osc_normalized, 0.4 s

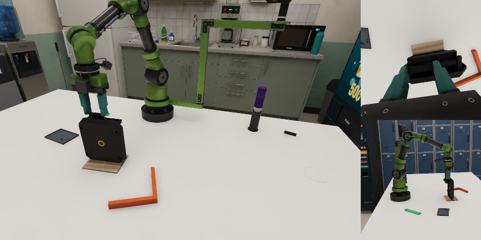R 383 -65 187, -1 0 -100, -10 99 0, 48. Camera 877 353 468, -86 -22 -47, -26 96 3

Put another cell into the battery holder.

[0.009, -0.001, -0.013, -0.053, -0.009, -0.004, 0.07]
